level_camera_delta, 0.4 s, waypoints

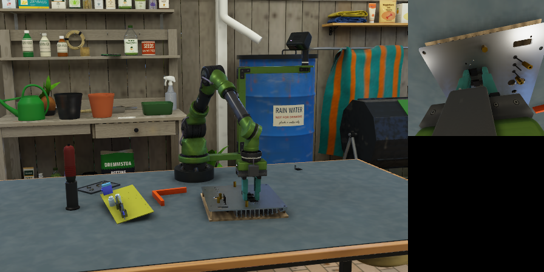R 150 459 1457, 0 100 0, -99 0 -11, 30. Camera 510, 0 17 99, 100 1 0

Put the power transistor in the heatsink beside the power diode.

R500497500500500500504
